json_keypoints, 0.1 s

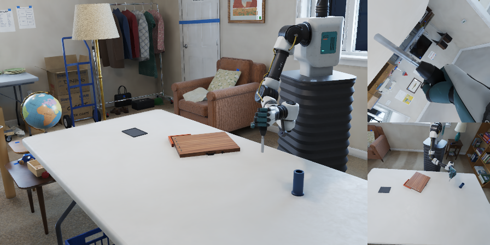R 413 -567 247, -24 -97 1, 97 -24 3, 0, tips 35 65 102, 20 38 68, 5 37 68, -10 34 62, -23 34 56. Base. Camera 1784 -1102 692, -94 18 -29, 20 98 -4
{"arm": {"points": [441.7, -450.5, 246.3, 403.6, -564.7, 246.6, 423.0, -569.5, 247.3], "thumb": [34.7, 65.4, 101.7], "index": [19.9, 37.9, 67.9], "middle": [5.2, 37.0, 67.6], "ring": [-9.5, 33.9, 61.6], "little": [-22.8, 34.3, 56.4]}, "base": [0.0, 0.0, 0.000]}

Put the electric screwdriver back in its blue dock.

{"arm": {"points": [441.9, -450.2, 248.1, 403.8, -564.5, 247.4, 423.2, -569.2, 248.2], "thumb": [33.9, 68.9, 99.5], "index": [21.0, 46.0, 55.9], "middle": [4.8, 46.0, 56.7], "ring": [-9.4, 42.9, 50.5], "little": [-22.8, 43.2, 52.3]}, "base": [34.6, 21.6, 0.080]}
